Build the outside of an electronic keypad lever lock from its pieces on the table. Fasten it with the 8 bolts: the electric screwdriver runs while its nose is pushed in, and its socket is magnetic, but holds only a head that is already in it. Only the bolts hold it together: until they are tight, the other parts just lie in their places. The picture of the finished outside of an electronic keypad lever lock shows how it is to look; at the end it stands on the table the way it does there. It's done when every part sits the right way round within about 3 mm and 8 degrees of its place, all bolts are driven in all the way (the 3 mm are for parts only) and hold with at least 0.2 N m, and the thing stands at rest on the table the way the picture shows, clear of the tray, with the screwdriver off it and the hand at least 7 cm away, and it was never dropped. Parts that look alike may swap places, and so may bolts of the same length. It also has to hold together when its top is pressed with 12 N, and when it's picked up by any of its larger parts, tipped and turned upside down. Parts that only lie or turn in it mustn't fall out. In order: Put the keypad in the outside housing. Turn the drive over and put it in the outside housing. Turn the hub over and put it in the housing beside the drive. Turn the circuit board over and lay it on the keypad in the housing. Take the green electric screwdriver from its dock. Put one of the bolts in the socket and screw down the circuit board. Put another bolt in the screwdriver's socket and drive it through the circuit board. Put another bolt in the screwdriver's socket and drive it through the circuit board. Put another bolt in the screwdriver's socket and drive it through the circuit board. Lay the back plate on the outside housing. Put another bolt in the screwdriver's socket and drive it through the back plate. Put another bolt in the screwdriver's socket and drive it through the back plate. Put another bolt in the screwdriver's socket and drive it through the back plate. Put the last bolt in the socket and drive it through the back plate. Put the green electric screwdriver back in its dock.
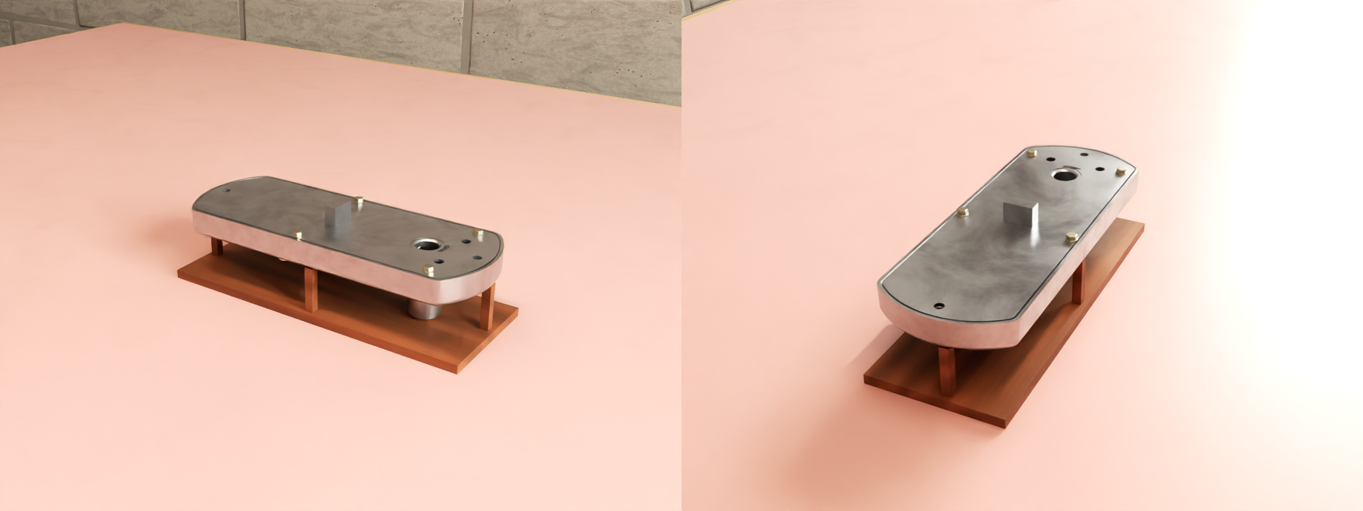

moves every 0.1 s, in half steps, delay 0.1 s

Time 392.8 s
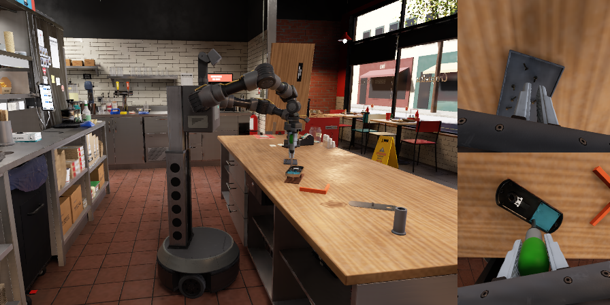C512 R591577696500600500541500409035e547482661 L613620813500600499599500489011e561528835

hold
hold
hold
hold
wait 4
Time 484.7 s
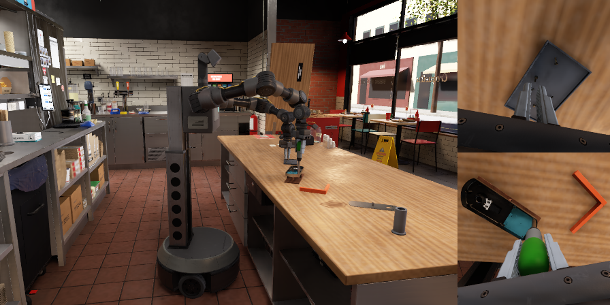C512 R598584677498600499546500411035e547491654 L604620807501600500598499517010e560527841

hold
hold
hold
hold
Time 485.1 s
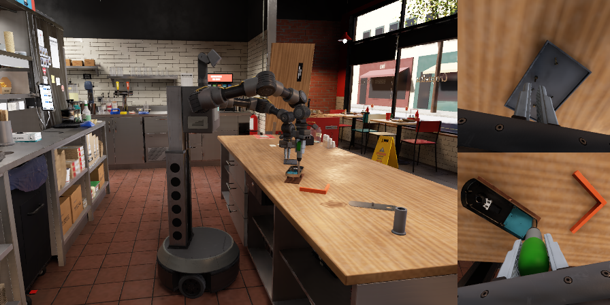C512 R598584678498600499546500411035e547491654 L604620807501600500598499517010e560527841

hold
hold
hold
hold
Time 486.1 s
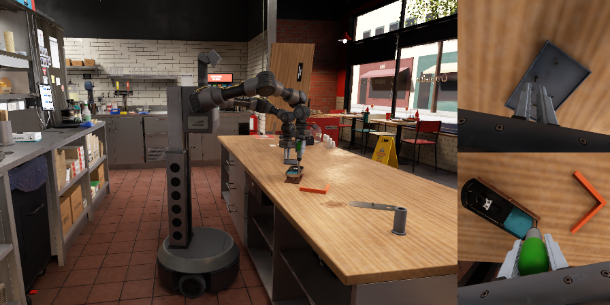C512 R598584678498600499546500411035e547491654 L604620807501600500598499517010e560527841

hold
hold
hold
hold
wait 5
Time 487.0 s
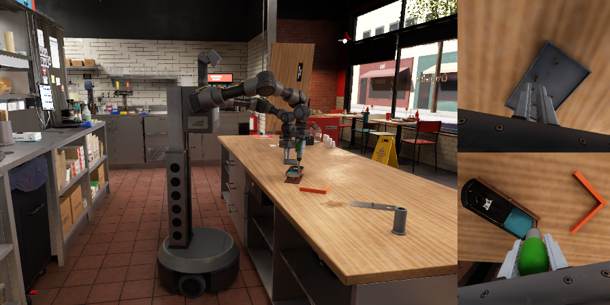C512 R598584677498600499546500411035e547491653 L604620807501600500598499517010e560527841

hold
hold
hold
hold
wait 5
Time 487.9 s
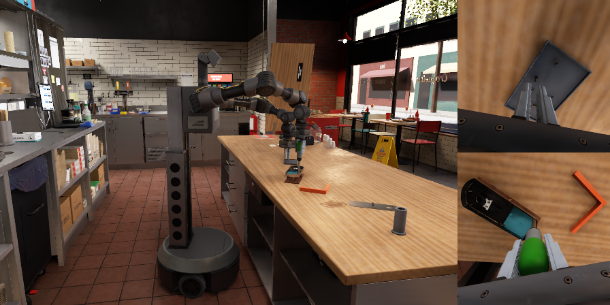C512 R598584678498600499546500411035e547491653 L604620807501600500598499517010e560527841

hold
hold
hold
hold
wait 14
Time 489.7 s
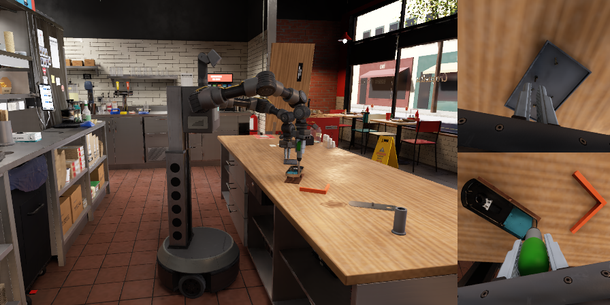C512 R598584678498600499546500411035e547491653 L604620807501600500598499517010e560527841

hold
hold
hold
hold
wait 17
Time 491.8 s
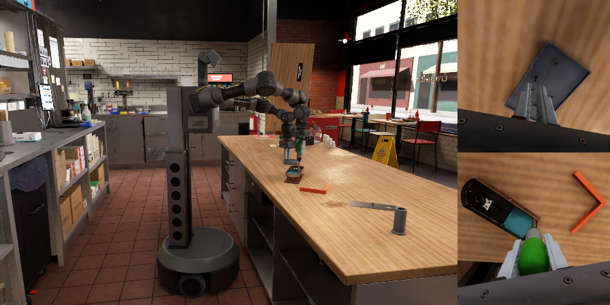C512 R598584678498600499546500411035e547491653 L604620807501600500598499517010e560527841

hold
hold
hold
hold
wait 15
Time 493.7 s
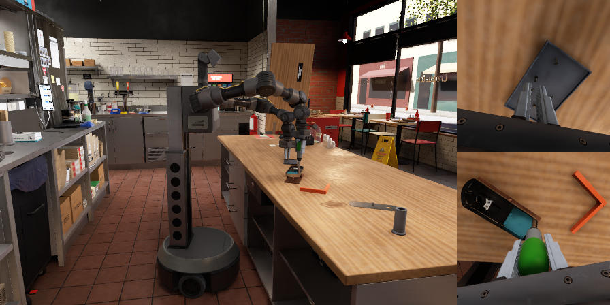C512 R598584678498600499546500411035e547491653 L604620807501600500598499517010e560527841

hold
hold
hold
hold
hold
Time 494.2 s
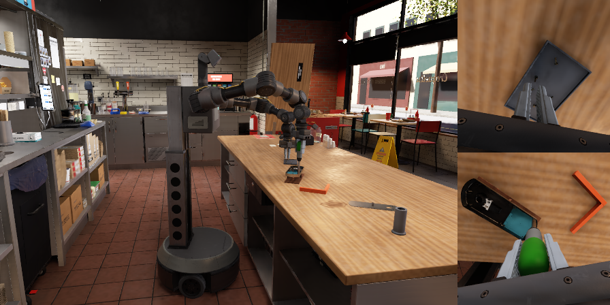C512 R598584678498600499546500411035e547491653 L604620807501600500598499517010e560527841

hold
hold
hold
hold
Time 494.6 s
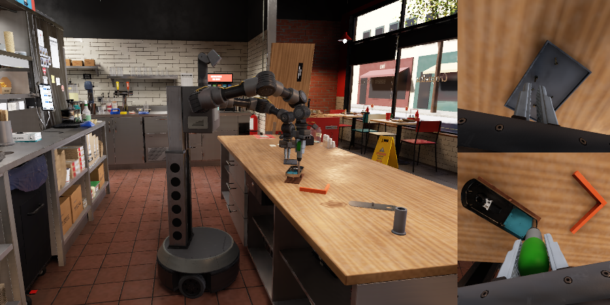C512 R598584678498600499546500411035e547491653 L604620807501600500598499517010e560527841

hold
hold
hold
hold
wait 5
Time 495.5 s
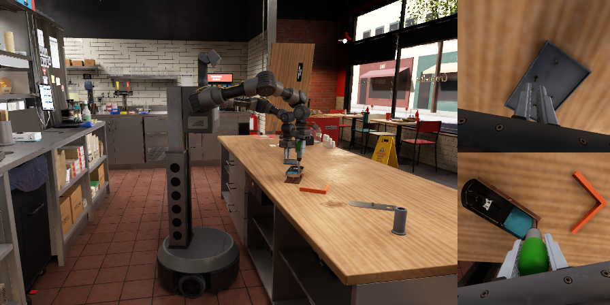C512 R598584678498600499546500411035e547491653 L604620807501600500598499517010e560527841

hold
hold
hold
hold
hold
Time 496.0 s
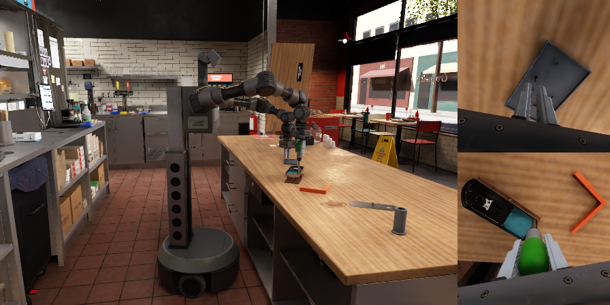C512 R598584678498600499546500411035e547491653 L604620807501600500598499517010e560527841

hold
hold
hold
hold
hold
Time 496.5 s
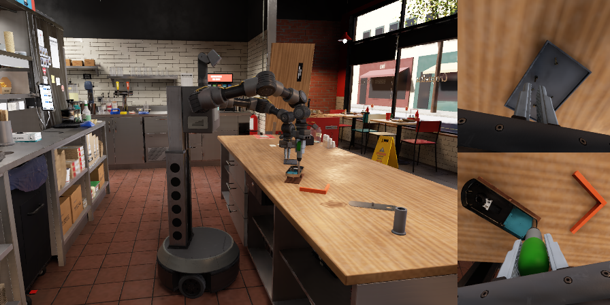C512 R598584678498600499546500411035e547491653 L604620807501600500598499517010e560527841

hold
hold
hold
hold
hold
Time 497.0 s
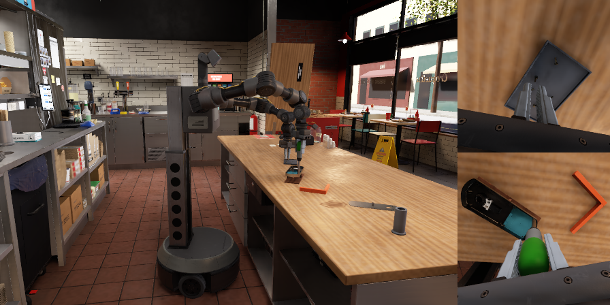C512 R598584678498600499546500411035e547491653 L604620807501600500598499517010e560527841

hold
hold
hold
hold
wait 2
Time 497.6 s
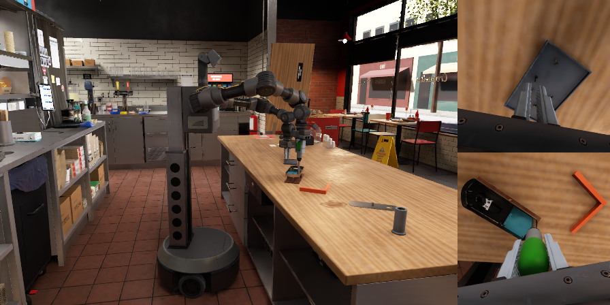C512 R598584678498600499546500411035e547491653 L604620807501600500598499517010e560527841

hold
hold
hold
hold
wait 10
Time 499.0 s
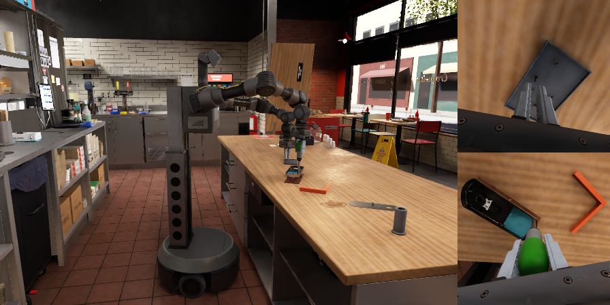C512 R598584678498600499546500411035e547491653 L604620807501600500598499517010e560527841

hold
hold
hold
hold
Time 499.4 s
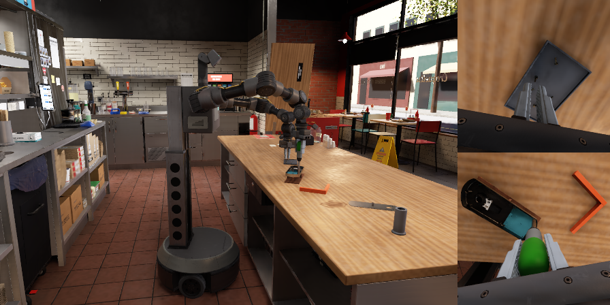C512 R598584678498600499546500411035e547491653 L604620807501600500598499517010e560527841

hold
hold
hold
hold
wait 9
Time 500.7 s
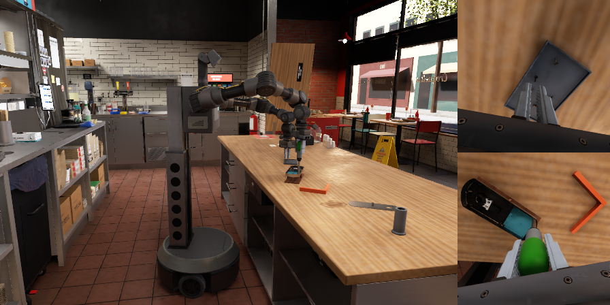C512 R598584678498600499546500411035e547491653 L604620807501600500598499517010e560527841

hold
hold
hold
hold
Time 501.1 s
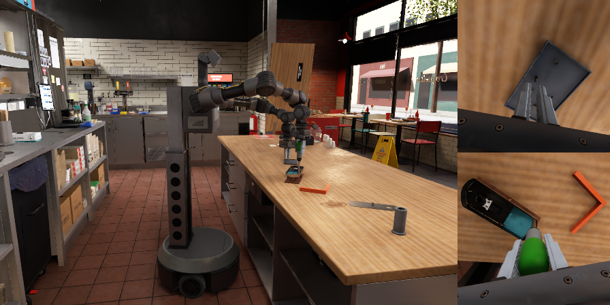C512 R598584678498600499546500411035e547491653 L604620807501600500598499517010e560527841

hold
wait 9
R502502501
hold
R500500500
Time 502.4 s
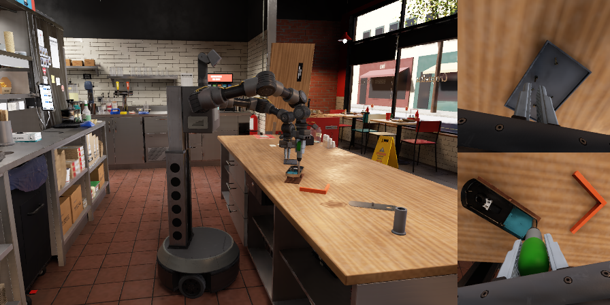C512 R598584678498600499546500411035e547491653 L604620807501600500598499517010e560527841

R500500500
R498500499
R498500499
R498500499
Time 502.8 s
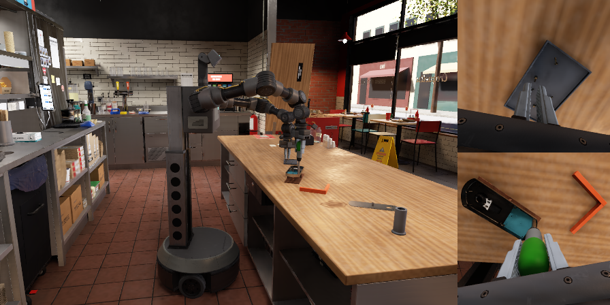C512 R598584677499600499546500411035e547491652 L604620807500600500598500517010e560527841

R497500501
hold
hold
hold
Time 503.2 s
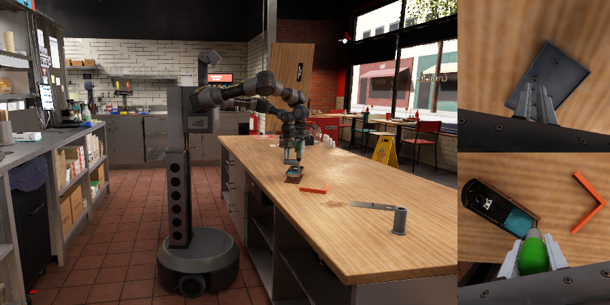C512 R598584677500600500546500411035e546491651 L604620807500600500598500517010e560527841

hold
hold
hold
hold
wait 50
